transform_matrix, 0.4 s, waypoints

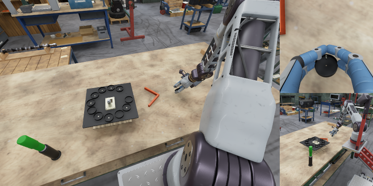R 763 -294 48, 41 23 -88, 49 -87 0, 0, tips 19 -4 146, 18 6 146, -18 30 146, -18 -32 146. Base. Head -18 48. Camera 254 166 684, 64 -21 -74, -31 -95 0
matrix: 0.768 0.490 0.412 0.763 0.431 -0.872 0.232 -0.294 0.473 -0.001 -0.881 0.048; gripper: 0.000; thumb: 0.019 -0.004 0.146; index: 0.018 0.006 0.146; middle: -0.018 0.030 0.146; ring: -0.018 -0.032 0.146
base: 0.000 0.000 0.000
head: -0.314 0.837

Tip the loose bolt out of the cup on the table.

matrix: 0.850 0.490 0.193 0.766 0.478 -0.871 0.109 -0.292 0.222 -0.001 -0.975 0.045; thumb: 0.019 0.008 0.140; index: 0.018 -0.011 0.137; middle: -0.018 0.011 0.141; ring: -0.018 -0.012 0.141
head: -0.312 0.837
